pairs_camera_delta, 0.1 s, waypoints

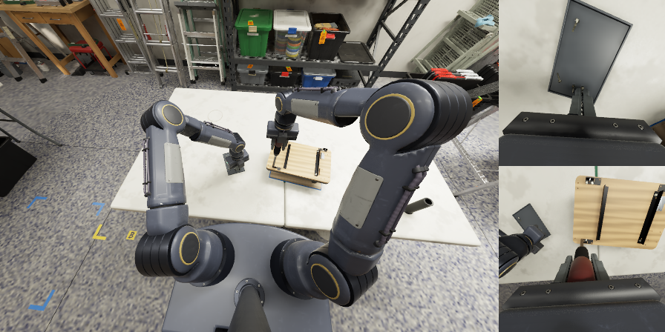R 120 -80 693, -1 52 85, 99 10 -5, 35. L -59 15 913, 0 52 85, 86 -44 27, 2. Base. Camera 801, 0 -52 -85

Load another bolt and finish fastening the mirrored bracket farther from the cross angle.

R: position x=+0 y=+2 z=+3 rotation rx=-0.2 ry=+0.0 rz=+0.0 grip=-34 | L: position x=+0 y=-11 z=-21 rotation rx=-2.8 ry=-4.1 rz=-8.1 grip=-2 | base forward=+0 left=+0 turn_left=+0.0
